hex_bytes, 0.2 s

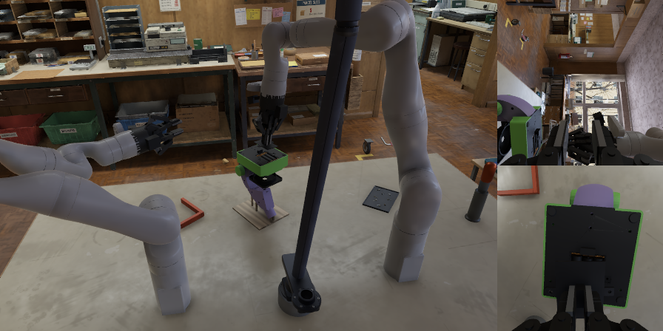R 44 493 1038, -13 99 -2, 74 11 67, 7. L -241 444 1019, 73 0 69, -1 -100 1, 23. Camera 813, -2 50 87, 100 3 0

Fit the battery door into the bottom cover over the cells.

7F980286470876B8CAFFA8008007FF800800800BA5
